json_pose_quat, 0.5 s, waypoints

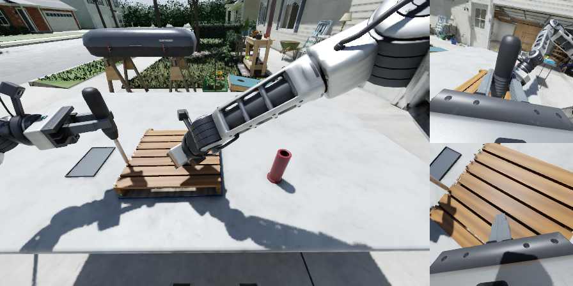R 453 109 69, 44 46 -77, 73 -69 0, 0. L 439 270 218, 35 -94 -2, -94 -35 0, 34. Base. Head 0 40. Camera 123 -1 404, 77 0 -64, 0 -100 0
{"right": {"position": [0.453, 0.109, 0.069], "rotation": [0.131, -0.864, -0.374, -0.309], "gripper": 0.000}, "left": {"position": [0.439, 0.270, 0.218], "rotation": [0.398, 0.586, -0.407, 0.576], "gripper": 0.034}, "base": [0.000, 0.000, 0.000], "head": [0.001, 0.696]}

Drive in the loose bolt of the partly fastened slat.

{"right": {"position": [0.453, 0.109, 0.057], "rotation": [0.128, -0.868, -0.375, -0.300]}, "left": {"position": [0.441, 0.271, 0.209], "rotation": [0.400, 0.588, -0.408, 0.572], "gripper": 0.024}, "head": [0.003, 0.696]}
